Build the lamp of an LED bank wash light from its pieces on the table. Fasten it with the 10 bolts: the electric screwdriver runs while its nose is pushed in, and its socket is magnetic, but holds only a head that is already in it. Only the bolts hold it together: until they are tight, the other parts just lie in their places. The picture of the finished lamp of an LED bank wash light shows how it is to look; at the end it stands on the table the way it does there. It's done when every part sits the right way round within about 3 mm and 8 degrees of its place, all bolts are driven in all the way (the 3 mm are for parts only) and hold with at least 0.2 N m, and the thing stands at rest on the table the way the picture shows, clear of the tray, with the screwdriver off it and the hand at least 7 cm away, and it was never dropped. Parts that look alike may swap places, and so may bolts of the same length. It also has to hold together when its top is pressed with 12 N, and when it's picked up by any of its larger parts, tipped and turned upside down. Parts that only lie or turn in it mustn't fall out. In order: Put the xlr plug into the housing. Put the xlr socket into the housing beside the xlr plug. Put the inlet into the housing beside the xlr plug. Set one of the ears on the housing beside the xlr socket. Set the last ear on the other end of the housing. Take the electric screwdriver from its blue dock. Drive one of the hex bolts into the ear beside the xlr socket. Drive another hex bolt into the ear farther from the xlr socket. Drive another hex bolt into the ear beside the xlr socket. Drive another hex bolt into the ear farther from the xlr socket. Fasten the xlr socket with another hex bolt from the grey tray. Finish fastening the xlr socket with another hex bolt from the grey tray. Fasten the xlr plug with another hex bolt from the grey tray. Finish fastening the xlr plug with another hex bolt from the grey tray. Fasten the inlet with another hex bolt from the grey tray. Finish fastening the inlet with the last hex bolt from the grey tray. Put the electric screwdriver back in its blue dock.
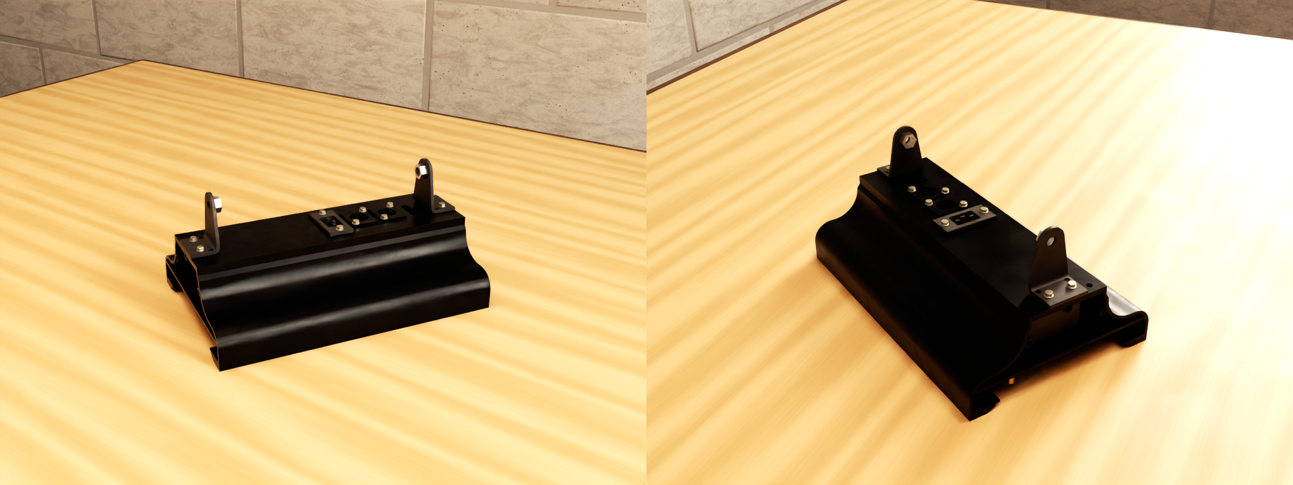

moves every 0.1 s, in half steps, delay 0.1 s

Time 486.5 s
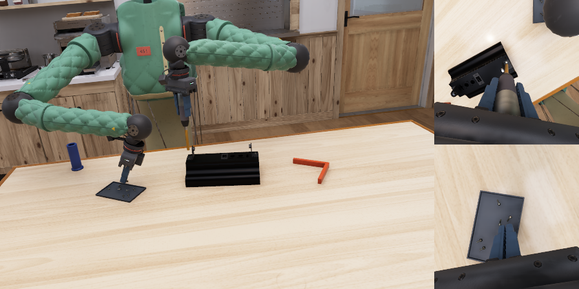C523 R404650535459591502504500600002e309586577 L463599547499600499426500567031e569566613

R497496499508488492500 L499478503
R497494497515482485500 L496466502500502500500e496468491
R497494493521472478500 L492458501498506501500e498446490
R496492491523466473500 L477458501494516502500
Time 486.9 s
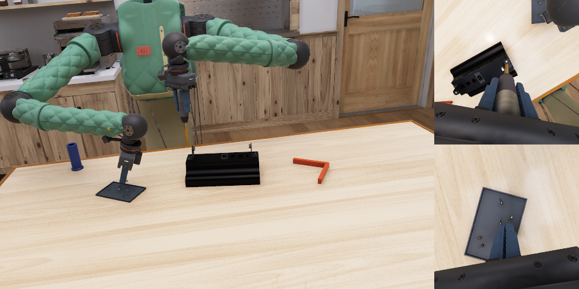C523 R403650534466594506492491599002e307586578 L463594547499600499427500568031e569563613

R494494492522466471500 L461470501489528505500
R493494490520464470500 L446484501485538506500
R495492489520462470500 L435494501482546508500
R495488489517462469500 L429504502479552507500
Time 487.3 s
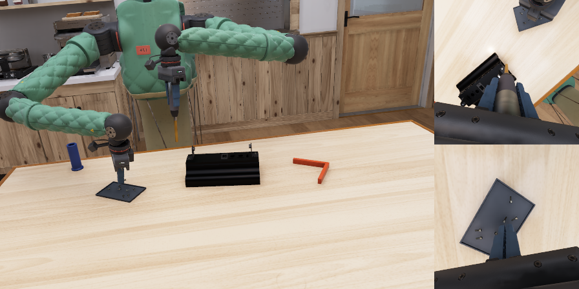C523 R403649531485598515463481591002e301586581 L453589547494599491444504583031e567558610

R495488489514464466500 L431512501477552503500e474514479
R496488491512464467500 L434516502477550501500
R496490491511464465500e489512509 L434518502475552502500e471536484
R498488490509464466500 L437522501474550500500
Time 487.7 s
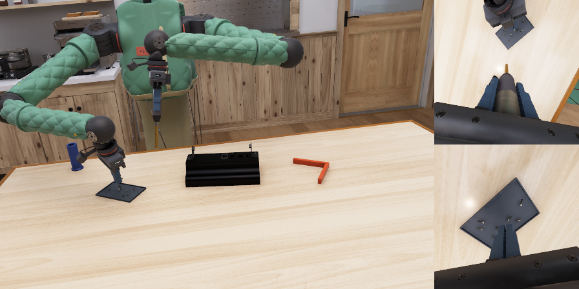C523 R402648528504597524434484574002e295588584 L438593547486596478480519596031e562560606

R496488491508468466500 L440528502473550498500
R498490494504476474500 L442532503472550496500
R498494496502484484500 L446536501472548495500
R502496499501492491500 L449538502471546493500
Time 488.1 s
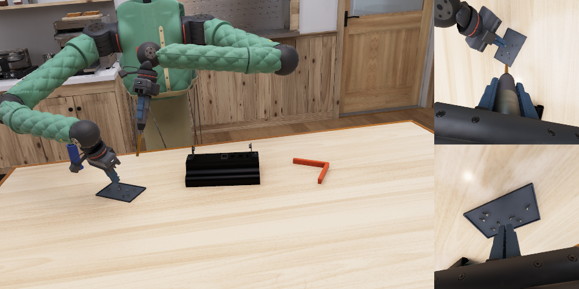C523 R401646526519593531418498557002e292589587 L424600547477591466517538591031e557566604

L451538503472542495500
L462538499478532494500
L474534494485520495500
L484524494493510499500
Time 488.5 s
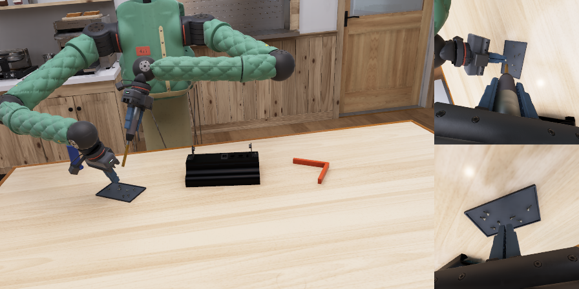C523 R401646525521593531417500556002e291590588 L415609547471586457543552574031e554571602

L494512496
L499504498
hold
hold
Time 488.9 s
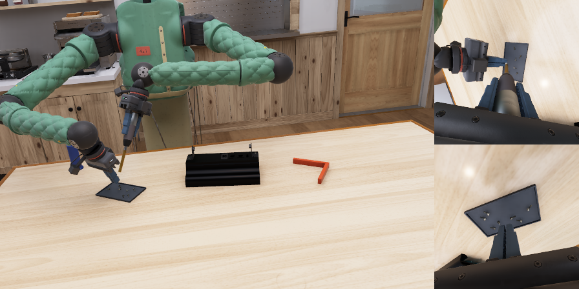C523 R401646525521593531417500556002e291590588 L413613545470585457545553572031e552573601

hold
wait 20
L495496493505500496500
L486496482511502491500
R501496502 L487498484509504492500
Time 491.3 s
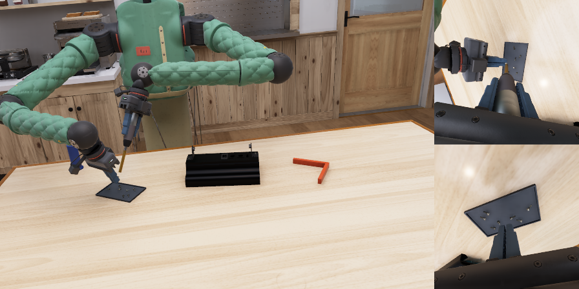C523 R401646525521593531417500556002e291590588 L412613545471586458546551573031e550572600

R501494502 L492502491505502496500
L499502498499502498500
L500500500
L501498502
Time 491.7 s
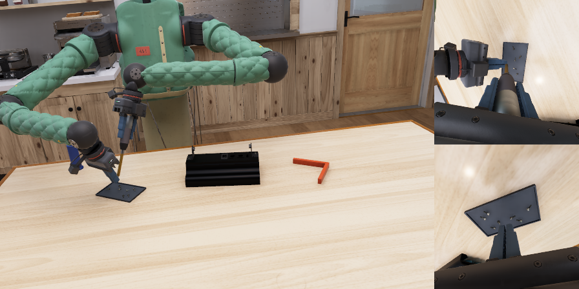C523 R401646525521593532417500556002e291590588 L410614542474589463549545574031e546571597

hold
hold
L501496502
hold
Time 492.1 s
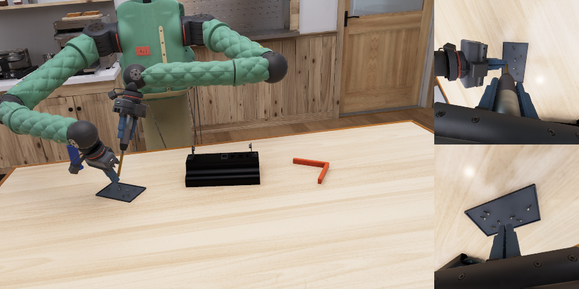C523 R401646525521593531417500556002e291590588 L410614542474589462550546574031e546571597

hold
hold
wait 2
L503496503500502500500
L503498503
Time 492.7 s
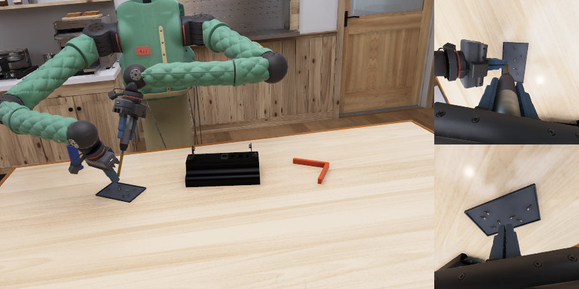C523 R401646525521593532417500556002e291590588 L410614542474589462550546574031e546571597

hold
L500498504
L499498503502496504500
L497496499504490505500
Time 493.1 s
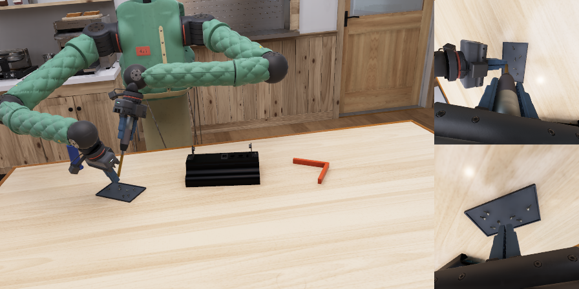C523 R401646525521593531417500556002e291590588 L410615542474589462550546574031e546571597

L501496497503494503500
L504496500497506499500
L505498502494516496500
R502496504500498500500 L504498505494518492500
